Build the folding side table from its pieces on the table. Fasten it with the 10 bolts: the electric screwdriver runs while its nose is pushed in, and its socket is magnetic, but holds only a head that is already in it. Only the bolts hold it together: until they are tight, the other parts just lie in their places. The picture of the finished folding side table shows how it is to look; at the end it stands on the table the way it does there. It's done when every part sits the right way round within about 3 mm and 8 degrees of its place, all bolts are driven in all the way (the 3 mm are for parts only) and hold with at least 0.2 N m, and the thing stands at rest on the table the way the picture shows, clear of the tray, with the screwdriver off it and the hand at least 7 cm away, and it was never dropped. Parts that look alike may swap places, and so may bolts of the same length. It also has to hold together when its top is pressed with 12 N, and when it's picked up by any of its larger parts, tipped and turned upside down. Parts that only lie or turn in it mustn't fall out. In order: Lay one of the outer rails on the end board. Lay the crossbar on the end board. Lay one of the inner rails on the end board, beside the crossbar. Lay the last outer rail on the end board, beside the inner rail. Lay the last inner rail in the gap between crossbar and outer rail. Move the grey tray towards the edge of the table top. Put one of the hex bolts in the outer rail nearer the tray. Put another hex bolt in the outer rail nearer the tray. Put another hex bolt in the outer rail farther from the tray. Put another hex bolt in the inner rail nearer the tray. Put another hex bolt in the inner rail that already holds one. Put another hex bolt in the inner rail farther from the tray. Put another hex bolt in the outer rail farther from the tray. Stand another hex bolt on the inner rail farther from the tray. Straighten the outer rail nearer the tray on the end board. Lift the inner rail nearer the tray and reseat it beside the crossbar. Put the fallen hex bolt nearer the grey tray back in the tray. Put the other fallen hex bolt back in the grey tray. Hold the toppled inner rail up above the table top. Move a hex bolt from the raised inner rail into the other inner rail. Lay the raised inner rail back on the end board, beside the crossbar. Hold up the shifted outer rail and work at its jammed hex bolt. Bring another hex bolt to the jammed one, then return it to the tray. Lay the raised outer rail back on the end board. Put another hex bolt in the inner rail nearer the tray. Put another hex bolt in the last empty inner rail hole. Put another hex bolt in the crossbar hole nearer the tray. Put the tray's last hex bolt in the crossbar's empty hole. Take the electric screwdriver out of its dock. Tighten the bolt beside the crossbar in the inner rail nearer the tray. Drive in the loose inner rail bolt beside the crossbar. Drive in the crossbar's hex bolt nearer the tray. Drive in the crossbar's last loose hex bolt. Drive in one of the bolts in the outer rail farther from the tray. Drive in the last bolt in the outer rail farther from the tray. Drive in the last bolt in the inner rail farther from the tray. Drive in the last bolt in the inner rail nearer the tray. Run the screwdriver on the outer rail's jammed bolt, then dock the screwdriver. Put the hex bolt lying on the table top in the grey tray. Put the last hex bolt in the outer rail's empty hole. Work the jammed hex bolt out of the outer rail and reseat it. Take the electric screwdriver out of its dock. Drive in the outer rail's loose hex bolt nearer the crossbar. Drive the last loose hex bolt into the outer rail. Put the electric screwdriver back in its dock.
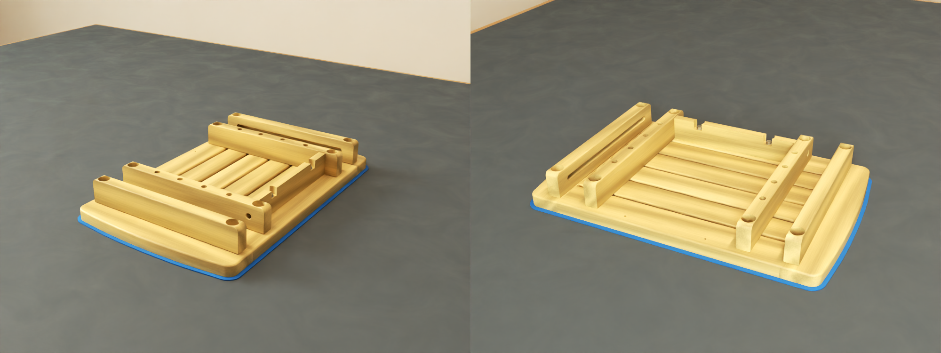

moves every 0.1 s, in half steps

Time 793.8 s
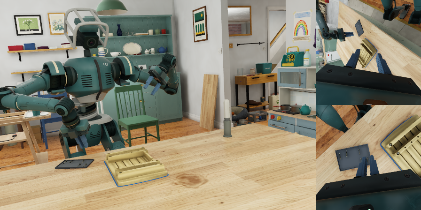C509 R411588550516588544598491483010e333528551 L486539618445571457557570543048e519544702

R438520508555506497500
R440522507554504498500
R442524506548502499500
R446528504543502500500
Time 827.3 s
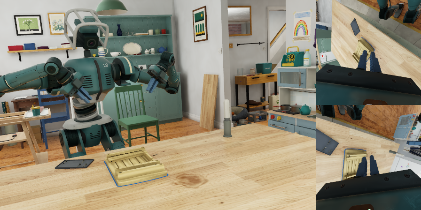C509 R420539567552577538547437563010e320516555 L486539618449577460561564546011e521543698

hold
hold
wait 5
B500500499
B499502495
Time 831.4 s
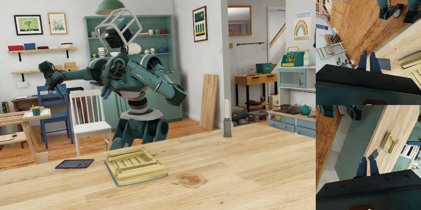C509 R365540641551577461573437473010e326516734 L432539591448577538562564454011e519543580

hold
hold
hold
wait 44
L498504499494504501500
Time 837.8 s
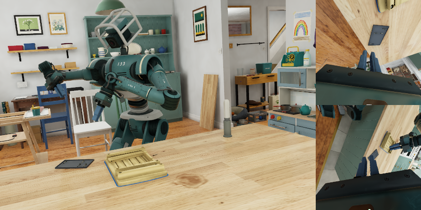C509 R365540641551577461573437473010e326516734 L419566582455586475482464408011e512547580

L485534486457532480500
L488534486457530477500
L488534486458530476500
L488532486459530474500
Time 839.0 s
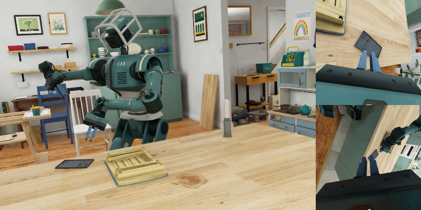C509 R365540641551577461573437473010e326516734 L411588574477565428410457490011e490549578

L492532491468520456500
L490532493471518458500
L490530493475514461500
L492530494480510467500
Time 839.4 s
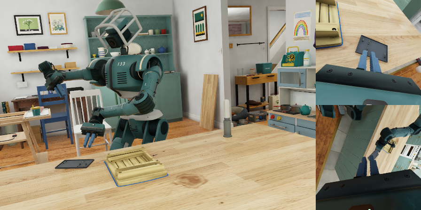C509 R365540641551577461573437473010e326516734 L409595572486554417401488509011e480549579

L494530495487508478500
L497526498494504488500
L500520500
L499510502
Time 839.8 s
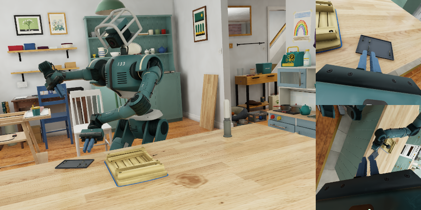C509 R365540641551577461573437473010e326516734 L408600572489550414401500513011e476551581

L500504500
hold
hold
hold
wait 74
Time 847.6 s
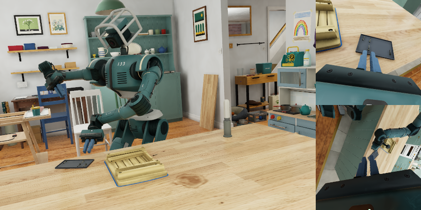C509 R365540641551577461573437473010e326516734 L408601572489550414401500513011e476551581

L498502496
L496508482
L493512470e502490494
L493516460
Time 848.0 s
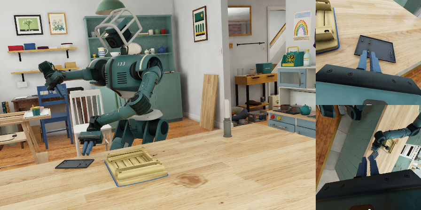C509 R365539641551577461573437473010e326516734 L407603567489550414401500513011e476550581

L495516461
L497514470
L496512482
L497512490
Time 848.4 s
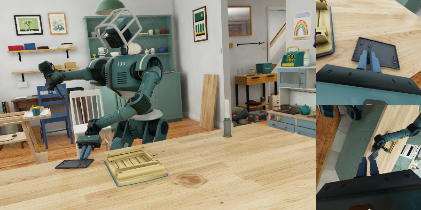C509 R365540641551577461573437473010e326516734 L406606561489550414401500513011e477550581

L498510496
L500506500
L502504501
hold
hold
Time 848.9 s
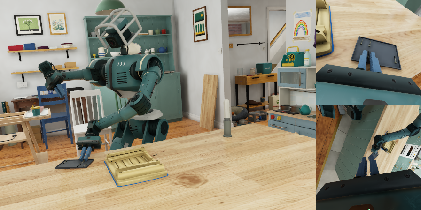C509 R365540641551577461573437473010e326516734 L406607561489550414401500513011e477550581

L500504500501502498489
hold
L500504500502500501500
hold
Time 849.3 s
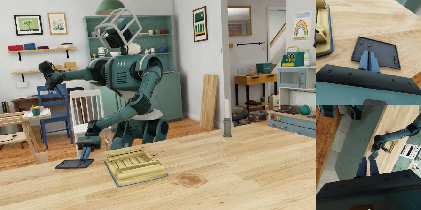C509 R365540641551577461573437473010e326516734 L406607561488550414401499513006e477550581

hold
L502504501501500498500
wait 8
L502496501
L500480500
L509462492502498504500
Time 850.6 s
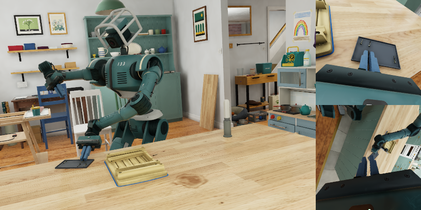C509 R365540641551577461573437473010e326516734 L406605561488551415401500514006e477549580

L529452482507496510500
L546454472515494519500
L557464465523490530500
L565472461529486535500
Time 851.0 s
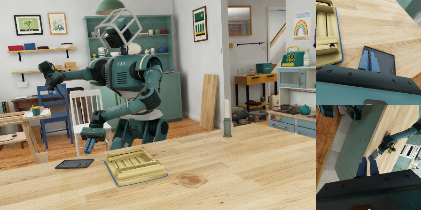C509 R365540641551577461573437473010e326516734 L415596556484558420402485508006e492543576

L570480460532482537500
L570482460535480537500
L570484460536480535500e606456510
L570484460536480532500
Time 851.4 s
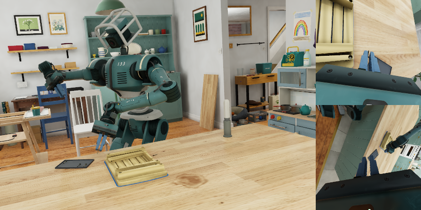C509 R365540641551577461573437473010e326516734 L430591548477571434410459487006e516536576

L571484459536478532500
L573486460537476531500
L573490460539474527500
L572492462539474525500
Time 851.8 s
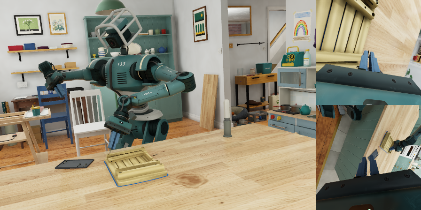C509 R365539641551577461573437473010e326516734 L446588539470581450425447459006e534527582

L573494463540472523500
L576494462541472521500
L575494461541472519500
L575496461542470517500
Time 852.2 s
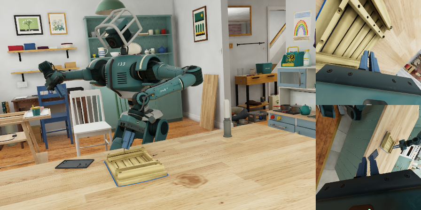C509 R365539641551577461573437473010e326516734 L463587530465588469446454430006e542521588

L573498463542470514500
L575502464543470513500
L575502464544470508500
L575506464542470507500
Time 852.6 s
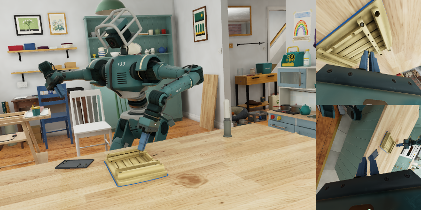C509 R365540641551577461573437473010e326516734 L479587522461591489468476408006e543521588

L572508462539472505500
L570514460532476501500e461512473
L562520464523484500500
L551524473513490500500
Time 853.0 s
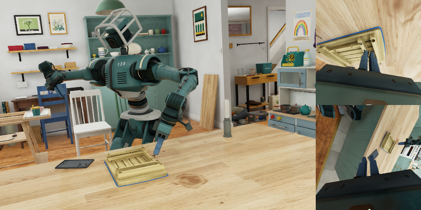C509 R365539641551577461573437473010e326516734 L494589514458591505485498401006e535524583

L531526486
L515520494
L505510496
hold
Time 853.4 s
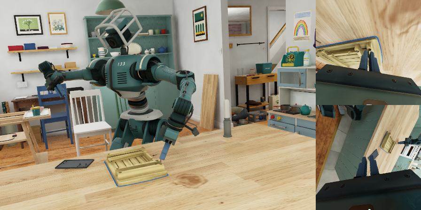C509 R365540641551577461573437473010e326516734 L498593512458591506487500401006e532527581

hold
hold
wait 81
L498502499503500500500
L498504499504500501500
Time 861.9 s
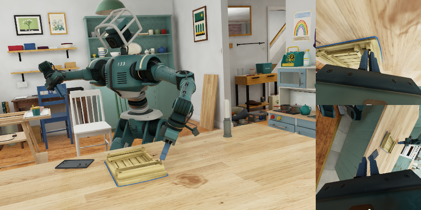C509 R365540641551577461573437473010e326516734 L498594512459591506487501401006e531527581

L500508500
L502510501
L500510500
L500510500
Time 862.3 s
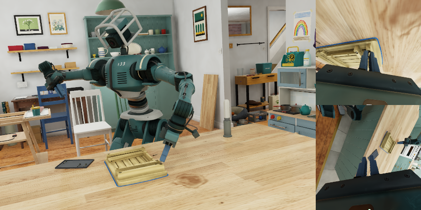C509 R365540641551577461573437473010e326516734 L498595512458591507487502401006e530528580

L500510500
L500508500
L498504499
L500502497
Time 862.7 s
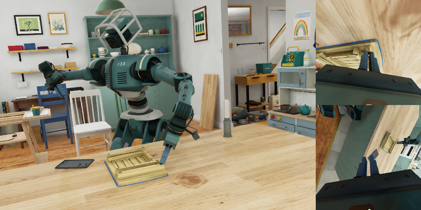C509 R365540641551577461573437473010e326516734 L498597512458591507487502401006e529529580

L500502500
hold
hold
hold
hold
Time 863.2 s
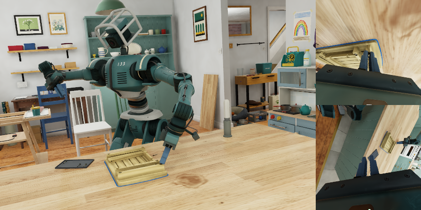C509 R365540641551577461573437473010e326516734 L498597512458591507487502401006e529529580

L501500498
L501502498
L498504499
L499504502
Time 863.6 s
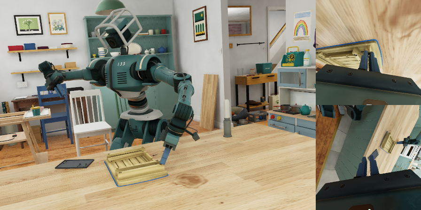C509 R365540641551577461573437473010e326516734 L498598512458591507487502401006e528529580

L499504502
hold
hold
hold
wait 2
